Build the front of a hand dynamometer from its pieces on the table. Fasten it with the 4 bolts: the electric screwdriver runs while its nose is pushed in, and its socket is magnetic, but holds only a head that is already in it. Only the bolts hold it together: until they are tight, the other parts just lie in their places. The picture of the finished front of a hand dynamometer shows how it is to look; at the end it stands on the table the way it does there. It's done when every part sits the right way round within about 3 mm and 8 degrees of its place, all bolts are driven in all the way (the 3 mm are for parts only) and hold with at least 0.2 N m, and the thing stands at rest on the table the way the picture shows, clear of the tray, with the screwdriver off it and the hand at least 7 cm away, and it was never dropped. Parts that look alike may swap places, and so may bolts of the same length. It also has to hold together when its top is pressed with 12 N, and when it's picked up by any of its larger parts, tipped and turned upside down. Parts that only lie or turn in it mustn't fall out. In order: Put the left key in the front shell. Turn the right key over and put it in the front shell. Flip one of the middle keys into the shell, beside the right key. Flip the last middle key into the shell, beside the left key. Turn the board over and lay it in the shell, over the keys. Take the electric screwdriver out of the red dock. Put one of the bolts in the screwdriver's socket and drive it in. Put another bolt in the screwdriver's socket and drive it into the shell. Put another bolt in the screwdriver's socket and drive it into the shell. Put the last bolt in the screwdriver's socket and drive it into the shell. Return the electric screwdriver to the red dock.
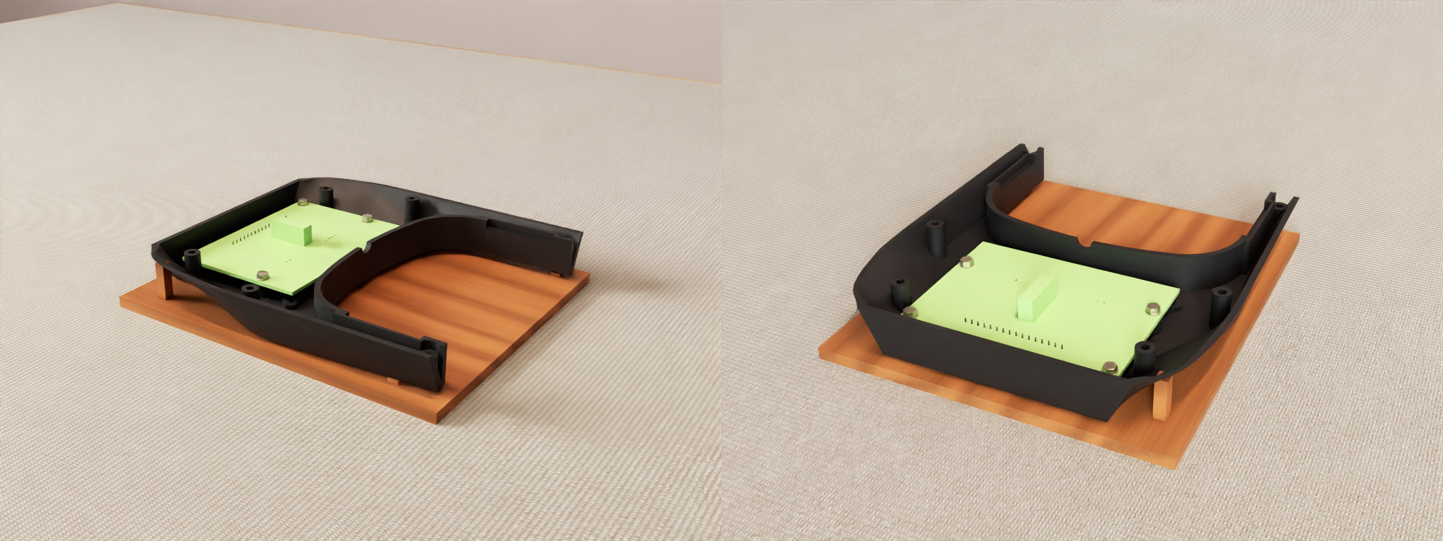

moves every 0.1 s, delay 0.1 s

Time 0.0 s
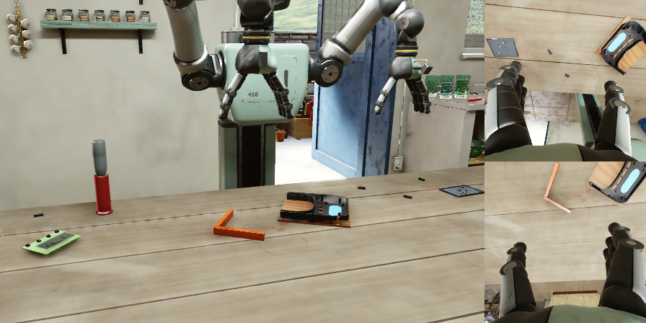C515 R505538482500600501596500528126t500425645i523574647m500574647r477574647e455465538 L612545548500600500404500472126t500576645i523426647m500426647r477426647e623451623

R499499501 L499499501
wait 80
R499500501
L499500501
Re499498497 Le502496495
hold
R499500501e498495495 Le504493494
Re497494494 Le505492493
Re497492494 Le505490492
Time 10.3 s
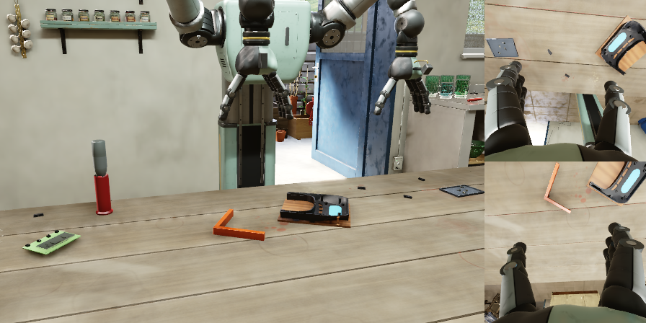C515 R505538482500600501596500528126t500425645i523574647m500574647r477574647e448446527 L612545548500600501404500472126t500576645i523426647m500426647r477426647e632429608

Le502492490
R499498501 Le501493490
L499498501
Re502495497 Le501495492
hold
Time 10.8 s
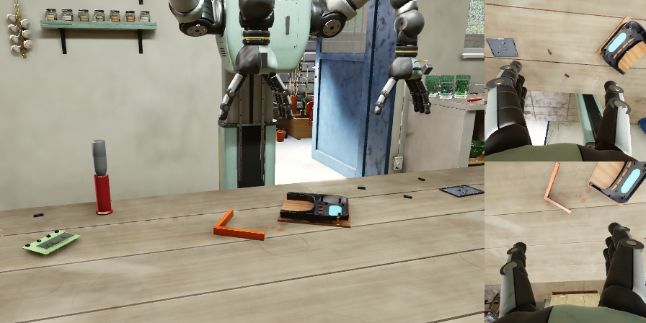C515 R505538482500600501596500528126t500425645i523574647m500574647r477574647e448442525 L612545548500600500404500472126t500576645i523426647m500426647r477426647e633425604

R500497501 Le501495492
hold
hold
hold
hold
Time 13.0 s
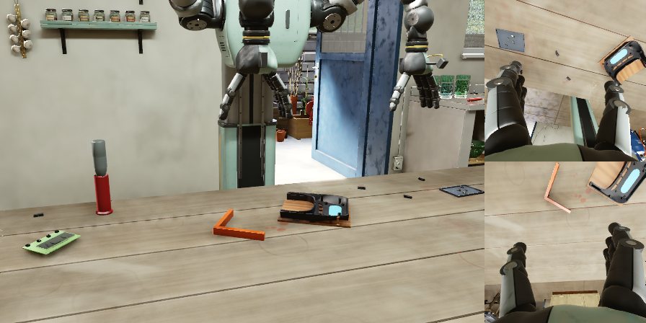C515 R505538482500600501596500528126t500425645i523574647m500574647r477574647e449440524 L623542550502600497412500452126t500576645i523426647m500426647r477426647e637421610

L529490513497479500500
L530491515497476500500e508501525
L530493517496474500500
L530494519496473501500e508504528
L528497521496472502500
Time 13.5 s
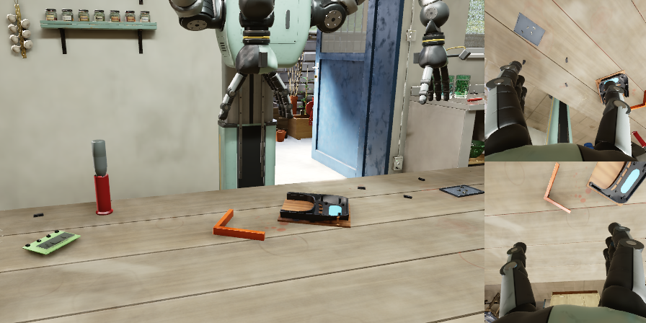C515 R505538482500600501596500528126t500425645i523574647m500574647r477574647e449440525 L639538557505600492439496420126t500576645i523426647m500426647r477426647e642422625

L525499523496471503500e508509530
R499500501 L521503524496470505500
L518506524497469506500
L513510524497469508500
L508513522497468509500
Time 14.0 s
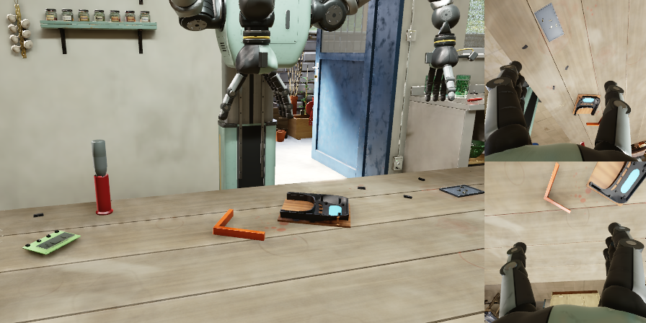C515 R505538482500600501596500528126t500425645i523574647m500574647r477574647e449440524 L652539569502599487491487401126t500576645i523426647m500426647r477426647e647429644

L502517520498469510500
L496520517499470511500e509530520
L490524513500470512500e511537519
L486525508501472513500e510539514
L483524504501474513500e509539509
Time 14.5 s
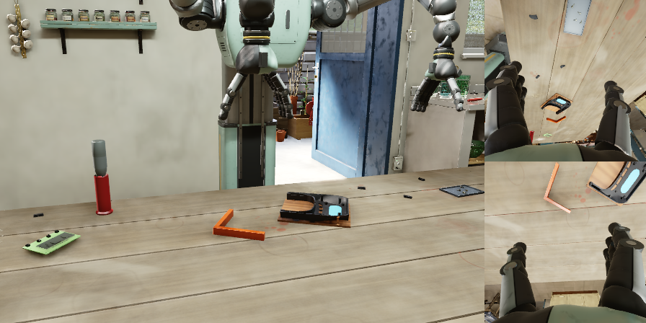C515 R505538482500600501596500528126t500425645i523574647m500574647r477574647e449440524 L653549578491598481550488414126t500576645i523426647m500426647r477426647e652444658

L479524500502476512500e508540505
L476523495503478511500e508539499
L472523493504479512500e507540494
L470520489505480512500
L468519486506482511500
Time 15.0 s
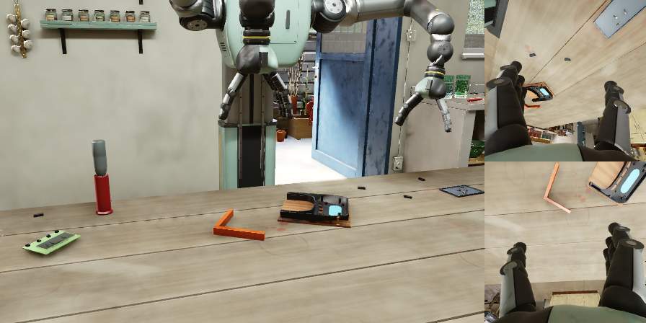C515 R506537482500600500596500528126t500425645i523574647m500574647r477574647e449440524 L641562577477595478583507445126t500576645i523426647m500426647r477426647e655463661

L467517485506484509500
L466514483507486508500e504531477
L466512484507488507500e503526473
L468509482507489505500e503520469
L469507484508490503500
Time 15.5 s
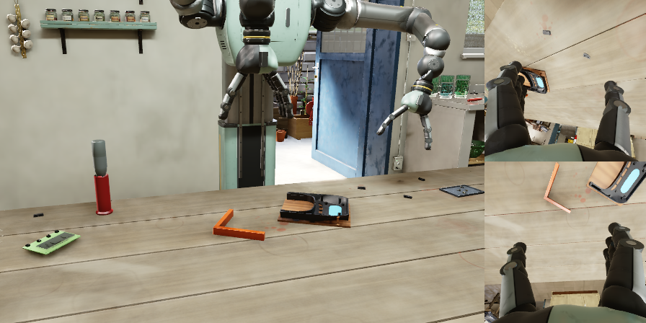C515 R506537482500600501596500528126t500425645i523574647m500574647r477574647e449439524 L625571569467593481592526471126t500576645i523426647m500426647r477426647e658479650

L471503483509490502500e501512464
L475503485508491501500e500505463
L479502486507492499500e499501464
L482500489507492497500e497499465
L486498490507493495500e496496466
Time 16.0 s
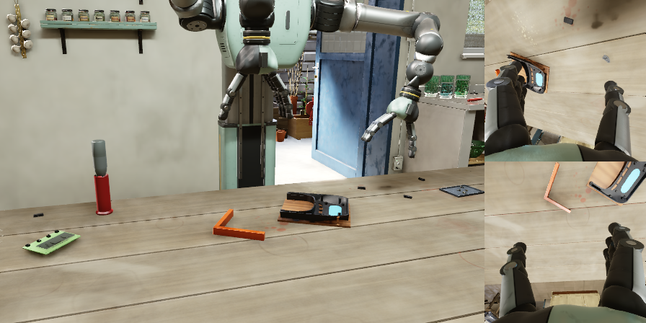C515 R505538482500600500596500528126t500425645i523574647m500574647r477574647e449440525 L610575559466594490594533494126t500576645i523426647m500426647r477426647e658484633

L490498490506493495500e496493467
L494498490505493494500e496491469
L497496491504494493500e495489472
L500494493504494493500e494487474
L502494493503494492500e494486475
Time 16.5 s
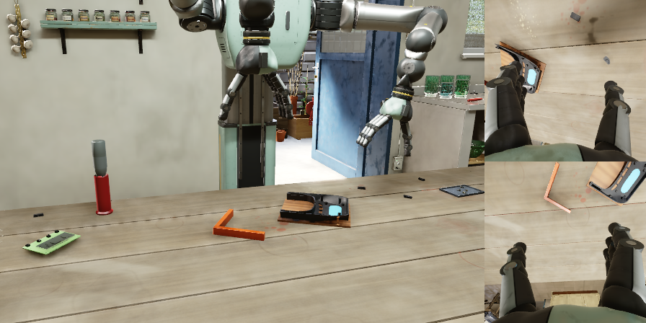C515 R505538482500600500596500528126t500425645i523574647m500574647r477574647e449440525 L606574554477597496597523510126t500576645i523426647m500426647r477426647e656479617

L504495494503494492500e494487478
Re502501499 L505494494502494493500e494487481
L505493495501495493500
L505494496501496493500e494487484
L506496497501496494500
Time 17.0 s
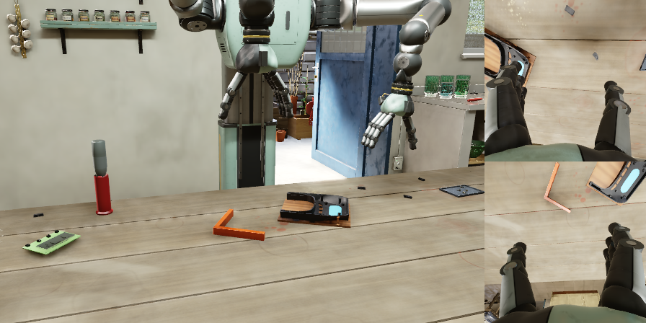C515 R506537482500600500596500528126t500425645i523574647m500574647r477574647e448440525 L609571550491600499597509521126t500576645i523426647m500426647r477426647e654472607

L506494496500497495500e495489489
L505495498500497496500
L503496499500498497500
L502498500500499498500
L501498500500499499500e498496495
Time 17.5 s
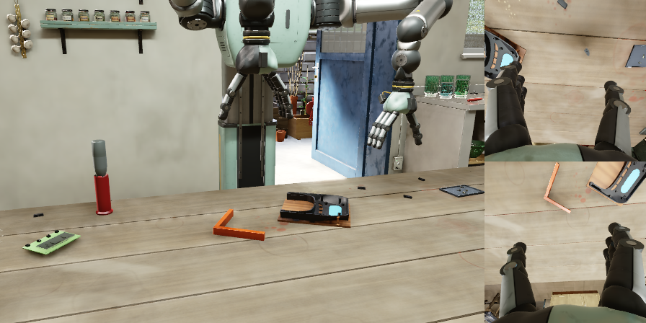C515 R505538482500600501596500528126t500425645i523574647m500574647r477574647e449440524 L612569548499600500596501527126t500576645i523426647m500426647r477426647e652468603

Re502502499
Le498499497
hold
hold
hold
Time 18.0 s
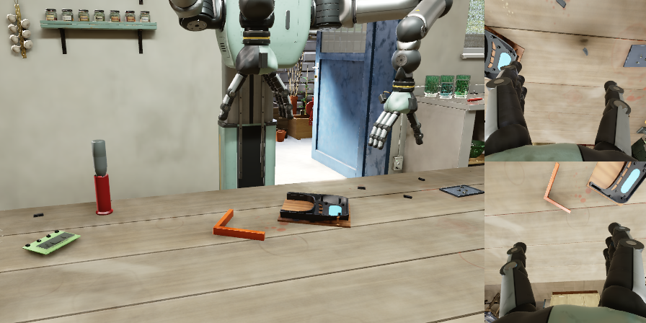C515 R505538482500600501596500528126t500425645i523574647m500574647r477574647e448440525 L613569548500600500596500528126t500576645i523426647m500426647r477426647e652467603

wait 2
Li500498499r500498499
Li500490495r500490495
Li500486493r500486493
Li500480489r500480489
Li500484491r500484491
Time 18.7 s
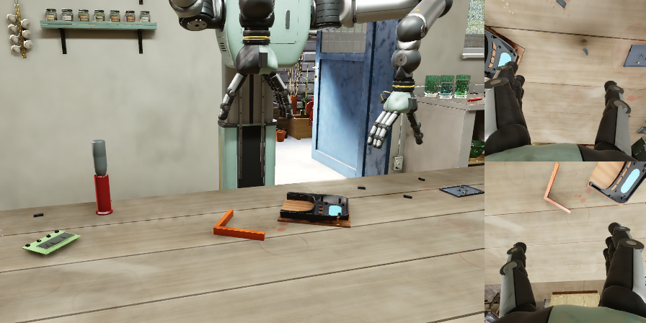C515 R505538482500600501596500528126t500425645i523574647m500574647r477574647e448440524 L613569548500600500596500528126t500576645i523421644m500426647r477421644e652467603

Li500487491r500487491
Li500491492r500491492
hold
hold
hold
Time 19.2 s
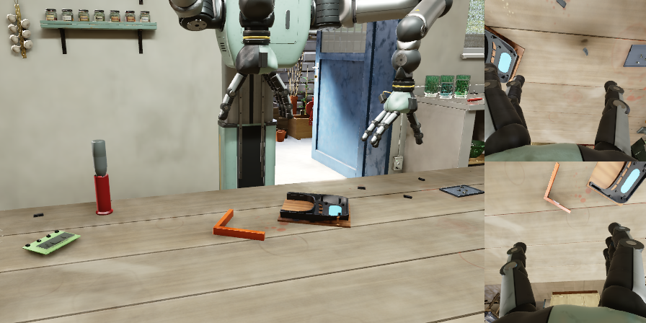C515 R505538482500600501596500528126t500425645i523574647m500574647r477574647e448440524 L613569548500600500596500528126t500576645i523400631m500426647r477400631e652467603

Li500499500r500499500
hold
Ri500505498r500505498
Ri500514493r500514493
Ri500523487r500523487
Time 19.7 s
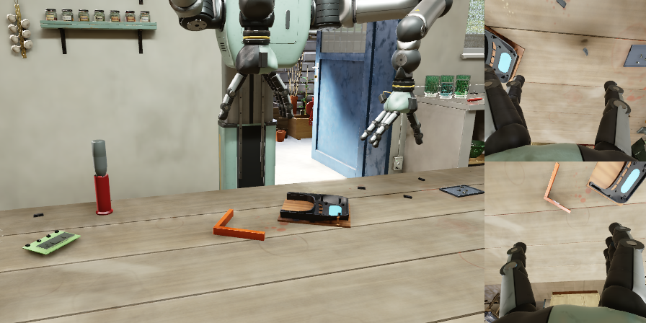C515 R505538482500600501596500528126t500425645i523574646m500574647r477574646e448440524 L613569548500600500596500528126t500576645i523397629m500426647r477397629e652467603

hold
Ri500513491r500513491
Ri500510492r500510492
hold
hold
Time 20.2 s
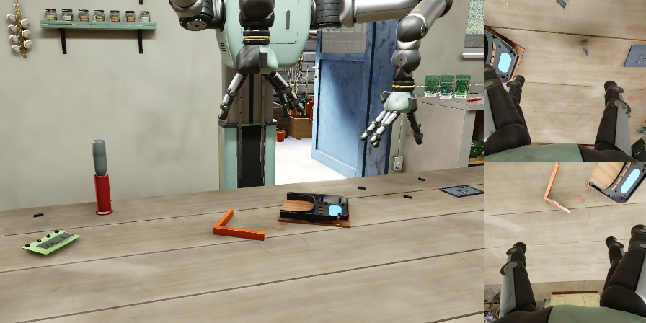C515 R505538482500600501596500528126t500424645i523600631m500574647r477600631e448440524 L613569548500600500596500528126t500576645i523397629m500426647r477397629e652467603

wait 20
L500500501t500498500m500502500
L503506502t500495500m500506500
L507515504t500491500m500509500
L512526505t500490500m500510500
L517534506t500490500m500510500
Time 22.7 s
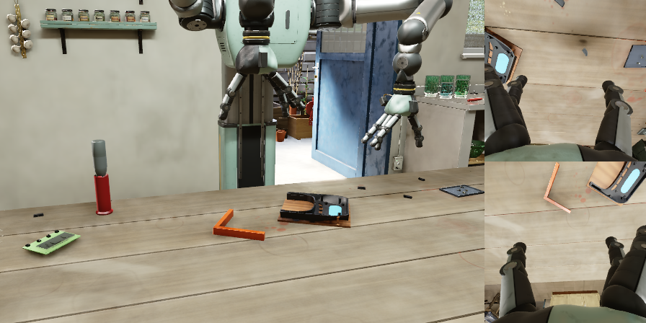C515 R505538482500600501596500528126t500424645i523603629m500574647r477603629e448440524 L614572549500600500596500528121t500571645i523397629m500432647r477397629e652468603

L520539507t500491500m500511500
L520541507t500493500m500511500
L519540507499500499500t500494500m500511500e499515500
L517535507t500494499m500511500
L513526505t500493499m500511495
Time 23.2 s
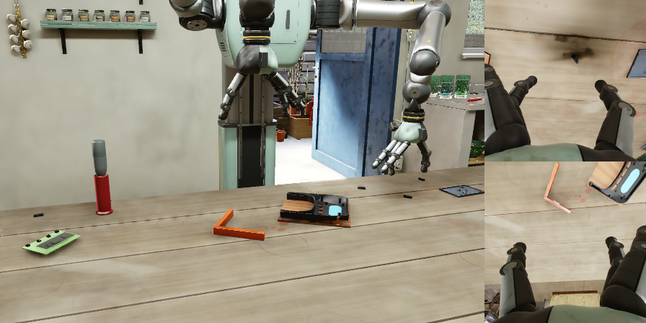C515 R505538482500600500596500528126t500424645i523603629m500574647r477603629e448440524 L624592552500600500596500528095t500559646i523397629m500446647r477397629e653478605

L508517504t500492499m500511491
L503507502t500492500m500511488
Lt500491498m500510488
Lt500491495m500510492
Lt500491492m500510496
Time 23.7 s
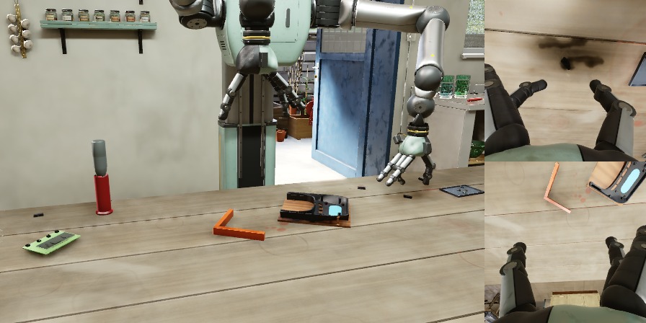C515 R505538482500600501596500528126t500424645i523603629m500574647r477603629e448439524 L629602553501600499596500528068t500550645i523397629m500464637r477397629e652481605

Lt500491489m500510498
Lt500490487m500506499
Lt500490491m500506500
Lt500491495m500503500
Lt500493499
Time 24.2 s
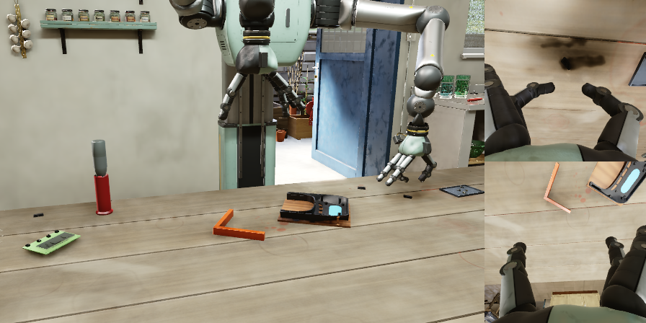C515 R505538482500600501596500528126t500424645i523603629m500574647r477603629e449439524 L629602553501600499596500528038t500533630i523397629m500477631r477397629e652481605

Lt500494500
Lt500494501
Lt500497500m500503499
Lt500495498i500502502m500508496r500502502
Lt500493497i500505504m500513494r500505504
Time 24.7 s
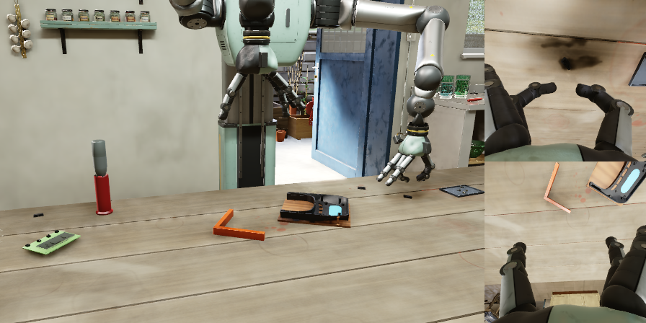C515 R505538482500600501596500528126t500424645i523603629m500574647r477603629e449439524 L629602553501600499596500528027t500524629i523397629m500480631r477397629e652481605

Lt500492496i500508506r500508506
Lt500500501i500498498m500494503r500498498
Lt500502502
hold
hold
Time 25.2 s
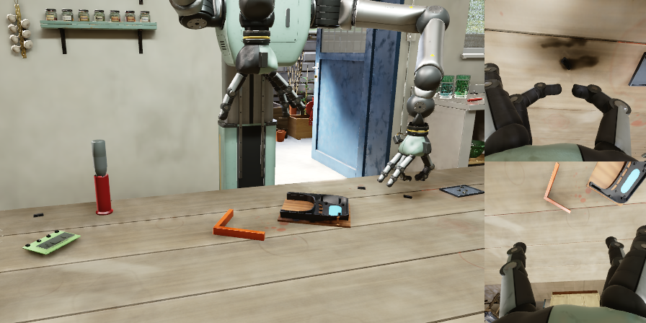C515 R505538482500600501596500528126t500424645i523603629m500574647r477603629e449439524 L629602553501600499596500528017t500520628i523400631m500485629r477400631e652481605

hold
hold
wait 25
L500499501500498500500t500503500m500497500
L499499501500494500500t500506500m500494500
L499500502500488500500
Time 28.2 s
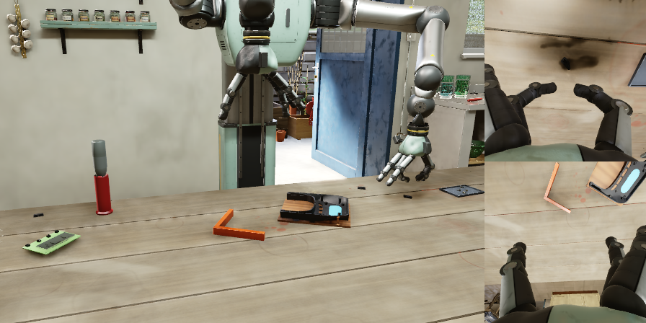C515 R505538482500600501596500528126t500424645i523603629m500574647r477603629e449439524 L629602553500600499595500530026t500522629i523398629m500479631r477398629e652481606

L498501502500482500500
L499501502500478500500
L499500502500477500500
L499501503500476500500
L499501503500475500500
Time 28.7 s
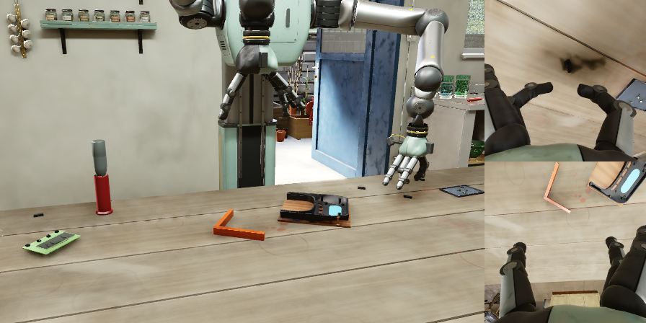C515 R505538482500600501596500528126t500424645i523603629m500574647r477603629e449439524 L629603554500600500578500563035t500527629i523398629m500474631r477398629e652483607

L499501502500475500500e499502499
L499501502500476500500
L499500501500476499500
L499501502500476499500
L499501502500476500500
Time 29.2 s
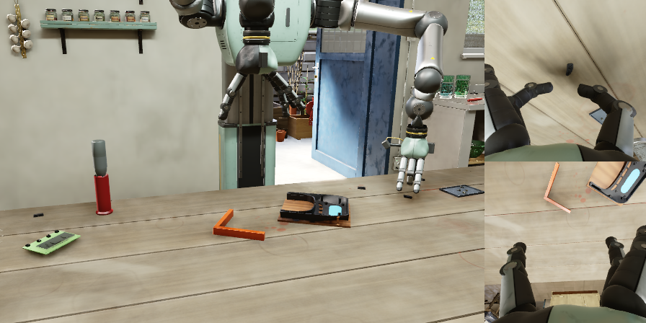C515 R505538482500600501596500528126t500424645i523603629m500574647r477603629e449439524 L629604555501600500541499591035t500527629i523398629m500474631r477398629e653485608

L500500503499476500500
L499500503499476500500
L499501502500476500500
L499501502500476500500e499502497
L499501502500476500500
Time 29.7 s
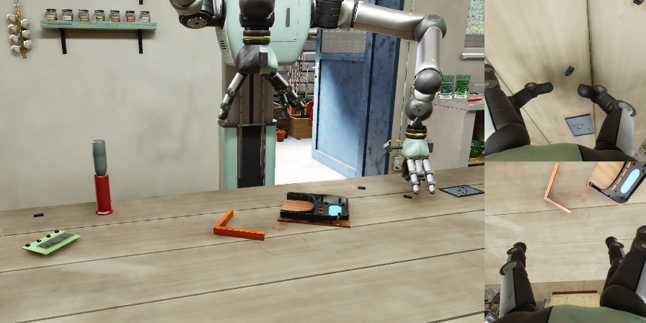C515 R505538482500600500596500528126t500424645i523603629m500574647r477603629e449439524 L629605556501600500497500600035t500527629i523398629m500474631r477398629e653488610

L499500502500476500500
L499500503500476500500
L499501503500476500500
L499501502500476500500
L499502502500477500500
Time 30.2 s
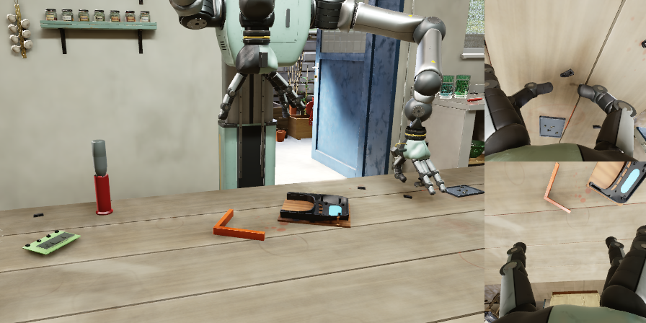C515 R505538482500600500596500528126t500424645i523603629m500574647r477603629e449439524 L629606556500600501453500588035t500527629i523398629m500474631r477398629e653489611

L499503501500479500500
L499508502500484500500
L499511501500489500500
L498512501500494499500e496505493
L499510500
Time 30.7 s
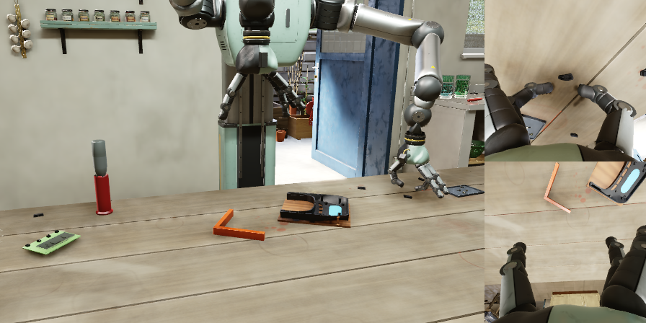C515 R505538482500600501596500528126t500424645i523603629m500574647r477603629e449439524 L629610557500600501428499570035t500527629i523398629m500474631r477398629e652493612

L499506501
hold
hold
L499499501
hold
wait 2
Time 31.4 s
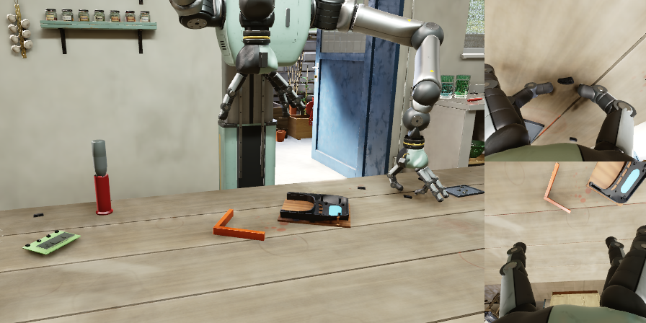C515 R505538482500600501596500528126t500424645i523603629m500574647r477603629e449439524 L628613557501600501428500569035t500527629i523398629m500474631r477398629e651494610

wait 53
L499503500
L499509500
L499510501
L499506501
L500503500
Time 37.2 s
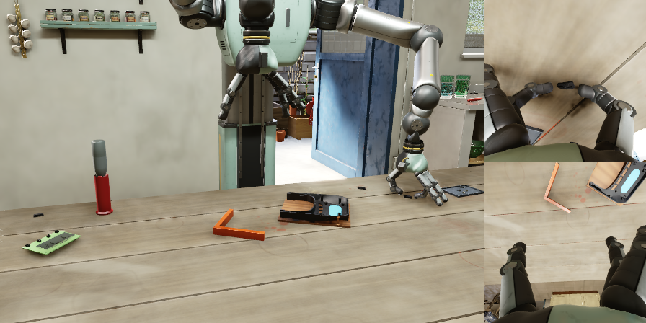C515 R505538482500600501596500528126t500424645i523603629m500574647r477603629e449439524 L628616557501600501428500569035t500527629i523398629m500474631r477398629e651496609

hold
L499500501
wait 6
Lm500499500
L499497501
L499495501
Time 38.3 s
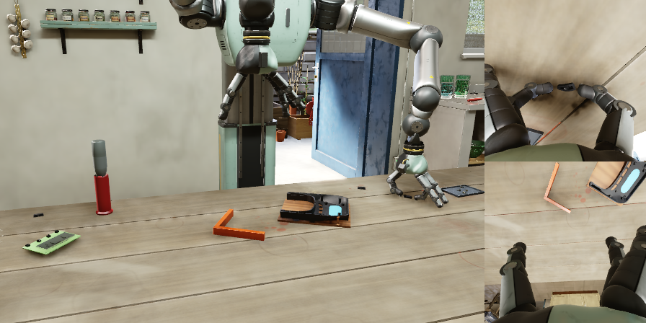C515 R505538482500600501596500528126t500424645i523603629m500574647r477603629e449439524 L629617557501600501428500569036t500528629i523398629m500474631r477398629e650496609

hold
hold
hold
Lm500501500
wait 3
Lt500497500m500503500
Lt500494500m500506500
Lt500491500m500509500
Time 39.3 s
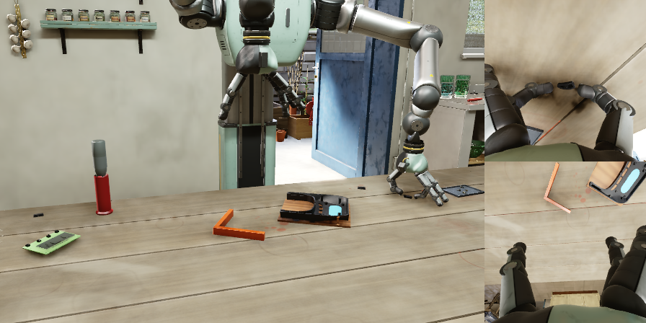C515 R505538482500600501596500528126t500424645i523603629m500574647r477603629e449439524 L628616557501600501428500569033t500527629i523398629m500475630r477398629e651496609

Lt500497500m500502500
Lt500501500i500502502m500501500r500502502
Lt500501500i500504503m500500499r500504503
Li500504504r500504504
hold
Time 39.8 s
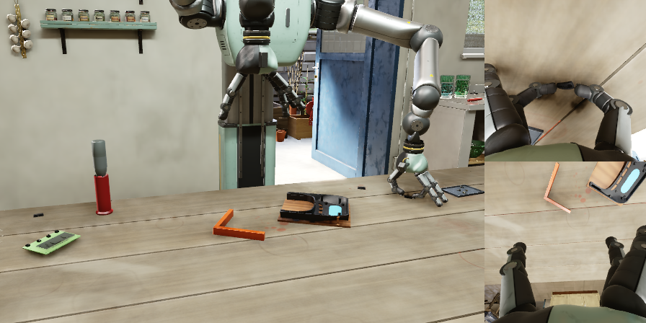C515 R505538482500600501596500528126t500424645i523603629m500574647r477603629e449439524 L628616557501600501428500569024t500523629i523401632m500480630r477401632e651496609

Lt500499499i500502502m500501500r500502502
Li500501501m500501500r500501501
Li500499499r500499499
Li500499499m500501500r500499499
hold
hold
hold
Lt500499500m500501500
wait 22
R499500502 Lt500499500m500502500
R498504506 L499498501t500497499i500500499m500505498r500500499
R498510513 L499496501i500502501r500502501
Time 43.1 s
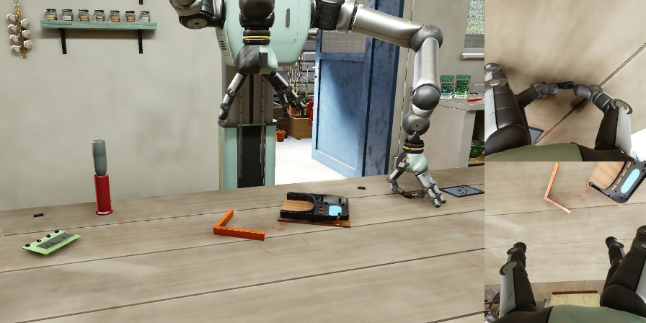C515 R505538482500600500596500528126t500424645i523603629m500574647r477603629e449439524 L628616557501600501428500569022t500522629i523403634m500482630r477403634e651496609

R497518522 L499489500t500496499i500503502m500505498r500503502
R496525530 L499481500i500502501r500502501
R496529535 L499472501
R496531538 L498467500500500501500i500498499r500498499
R496532539e494515497 L494469498500503501500e504485501
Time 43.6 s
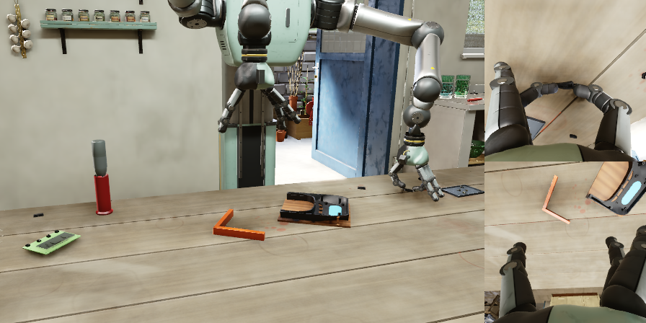C515 R504549494500600500596500528126t500424645i523603629m500574647r477603629e443445523 L628609557501600501428500569022t500521629i523412640m500482630r477412640e652492612

R496533539 L489475495499507501500
R495532537 L482484492499511501500i500498498r500498498
R495531535 L476493491499513501500
R496526530 L471498488499515501500
R497518523 L471501488498516501500
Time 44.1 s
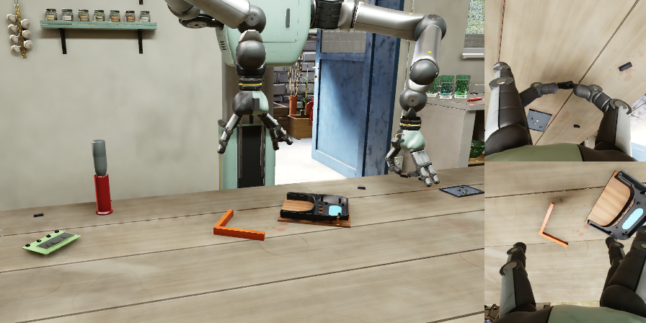C515 R502566515500600500596500528126t500424645i523603629m500574647r477603629e441454521 L621598553498600499439500579022t500521629i523412640m500482630r477412640e653488610

R498510514e498514498 L471501488498517501500
R499505506 L472501489498517501500
R499501502 L472500489498517501500e490502480
Re499504500 L471500489497516501500
L470500488497516501500
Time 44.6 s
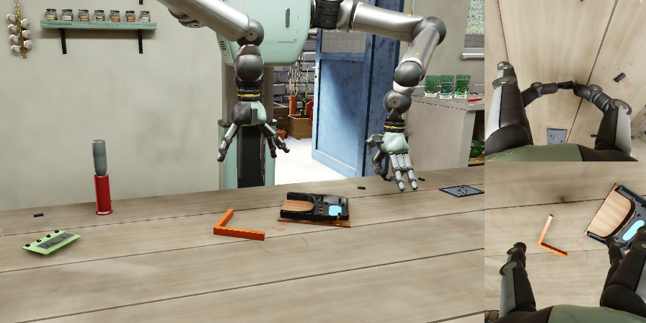C515 R502572521500600500596500528126t500424645i523603629m500574647r477603629e440459520 L606599547496600496466502594022t500521629i523414642m500482630r477414642e648490601

L471501488497517501500e487503479
L472501488497516501500
L471501489497516500500
L471501489497516500500
L472501488497517500500
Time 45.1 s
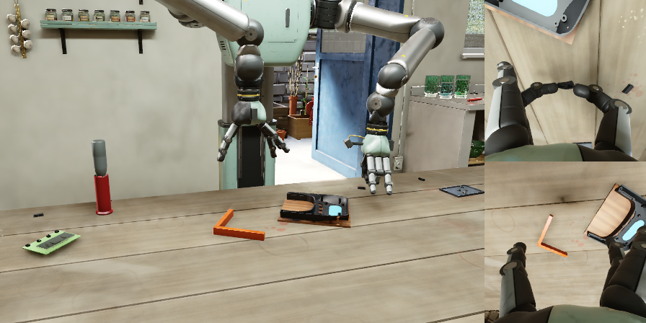C515 R502572521500600501596500528126t500424645i523603629m500574647r477603629e440460520 L590599540493600493496507600022t500521629i523414642m500482630r477414642e642492590

L472501488497517500500
L472501489497516500500e483501480
L472501489496516500500
L472501488496516500500
L471501489496516500500
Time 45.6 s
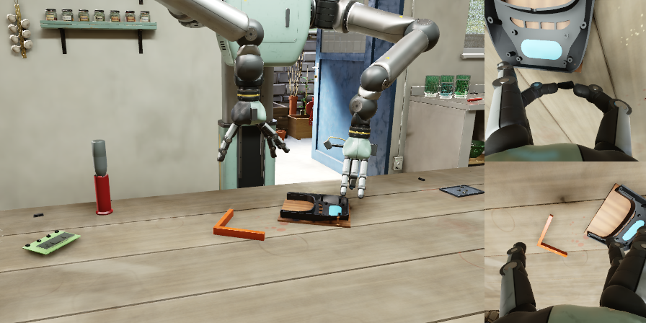C515 R502572521500600500596500528126t500424645i523603629m500574647r477603629e440460520 L575600533490599490527513595022t500521629i523414642m500482630r477414642e634493581

L472500489497516500500
L474500489497516500500
L475500490496515500500e481499484
L480501493497511500500
L486500495498507500500
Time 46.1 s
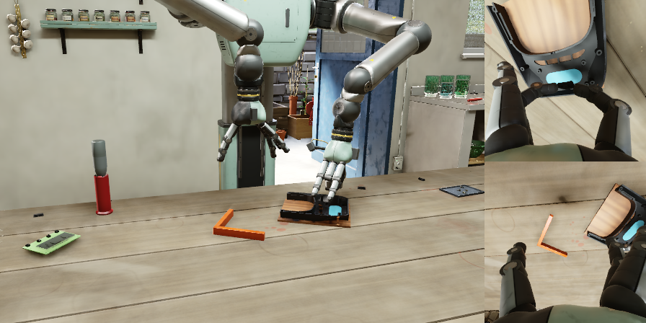C515 R502572521500600500596500528126t500424645i523603629m500574647r477603629e440460520 L561601526487598487554518582022t500521629i523414642m500482630r477414642e624494572

L493500498499504500500
hold
hold
hold
hold
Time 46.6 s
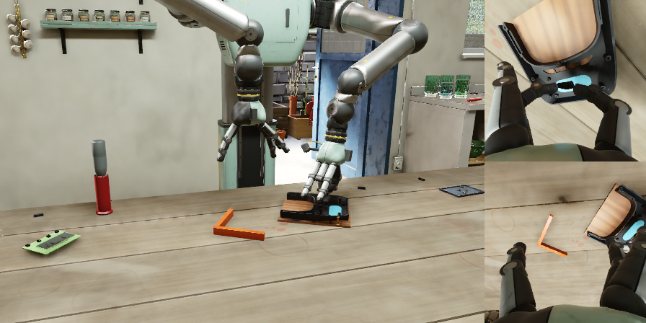C515 R502572521500600501596500528126t500424645i523603629m500574647r477603629e440460520 L557602524486598486560519578022t500521629i523414642m500482630r477414642e622494570

hold
hold
hold
hold
hold
hold
hold
hold
hold
hold
hold
hold
Lt500496498
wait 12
L500499500m500506498
L497501496t500495497i500496497m500507497r500496497
L493505490i500497498m500508497r500497498
L489509484500501499500
L488511480
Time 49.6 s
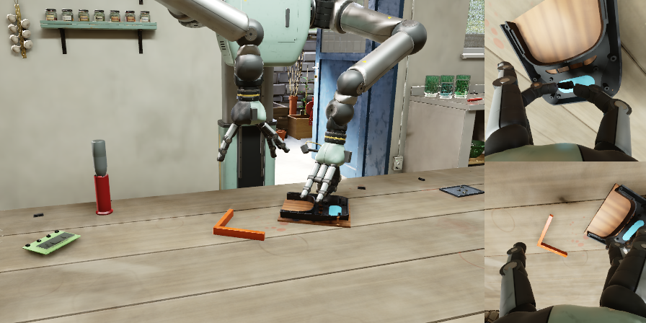C515 R502572521500600500596500528126t500424645i523603629m500574647r477603629e440460520 L555603522486598486560519578021t500521629i523414642m500482631r477414642e619495569

L490512483499501500500
L493513489i500497498r500497498
L497512495
L500511499
L501508501
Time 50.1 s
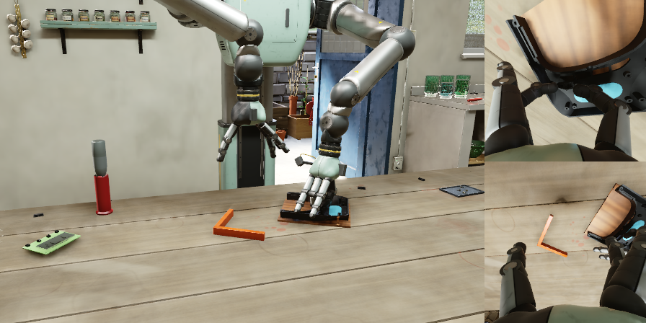C515 R502572521500600501596500528126t500424645i523603629m500574647r477603629e440460520 L551610514487598486561519577021t500521629i523414642m500482631r477414642e610500565

L500504501
L500502501
L500501501
Lt500495498
hold
